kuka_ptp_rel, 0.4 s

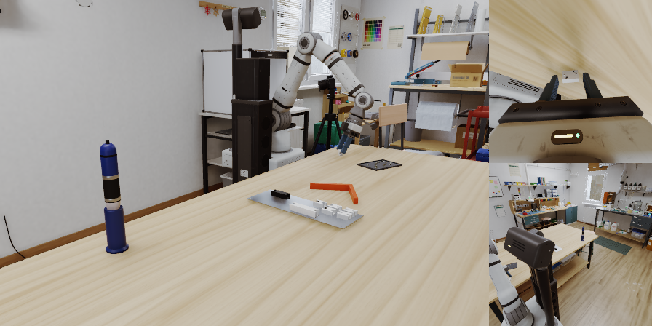R joints 92 20 117 -19 60 -35, -16 -394 788, -26 28 -92, -72 -70 0, 47. Torso joints 306. Base. Camera -1533 -1088 1147, 75 61 -25, 63 -77 0

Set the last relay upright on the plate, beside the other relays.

PTP_REL {A1 11.10, A2 -8.47, A3 9.62, A4 23.23, A5 -18.18, A6 -26.70}
